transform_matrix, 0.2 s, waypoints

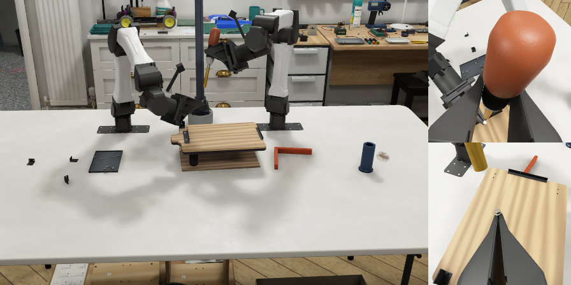R 298 -8 202, -30 84 -45, 87 43 22, 2. L 227 26 356, -20 -90 -39, -83 36 -43, 29. Camera 1876 -40 835, -90 5 -44, 5 100 0
right matrix: -0.380 0.874 -0.303 0.298 0.322 0.432 0.842 -0.008 0.867 0.223 -0.446 0.202; gripper: 0.002
left matrix: -0.523 -0.829 -0.197 0.227 -0.236 0.363 -0.901 0.026 0.819 -0.425 -0.385 0.356; gripper: 0.029

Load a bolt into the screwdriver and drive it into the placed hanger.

right matrix: -0.364 0.873 -0.325 0.293 0.287 0.437 0.852 -0.005 0.886 0.217 -0.410 0.209; gripper: 0.000
left matrix: -0.523 -0.829 -0.199 0.227 -0.235 0.364 -0.901 0.026 0.820 -0.424 -0.385 0.356; gripper: 0.019
